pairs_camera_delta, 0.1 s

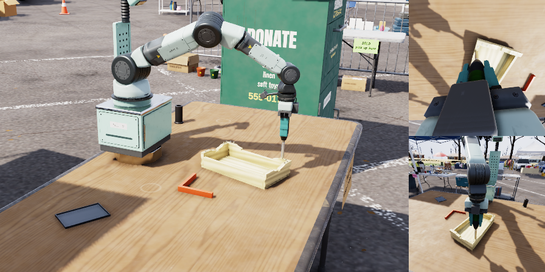R 301 -17 1833, -1 94 33, -25 32 -91, 33. Camera 770, 2 -94 -34

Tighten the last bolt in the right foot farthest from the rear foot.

position x=-1 y=+3 z=+1 rotation rx=+0.1 ry=+0.0 rz=+0.2 grip=-33
